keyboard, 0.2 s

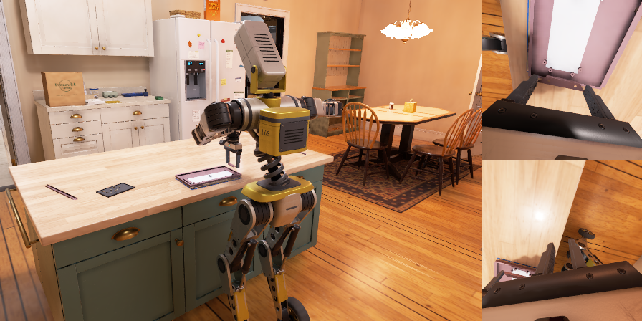R 207 475 1779, 0 100 0, 93 0 -37, 27. L -33 557 1730, 0 100 0, -57 -1 82, 89. Base. Camera 620, 1 30 95, 100 -2 0

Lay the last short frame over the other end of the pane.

L> a1 f3 s1 x5
